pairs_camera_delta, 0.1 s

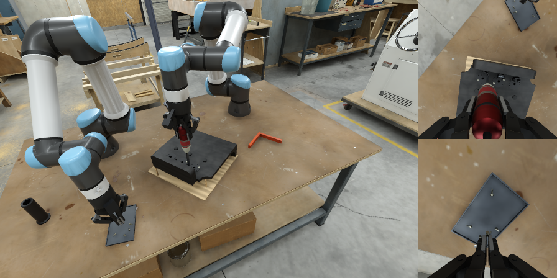R -316 281 729, 20 81 55, 65 -53 55, 2. L -93 -20 765, 5 78 63, -93 -20 32, 37. Camera 724, -5 -78 -63

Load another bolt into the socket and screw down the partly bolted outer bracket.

R: position x=+5 y=-4 z=+0 rotation rx=+7.6 ry=+2.7 rz=+3.9 | L: position x=+0 y=+2 z=+2 rotation rx=-0.2 ry=+0.0 rz=+0.0 grip=-10
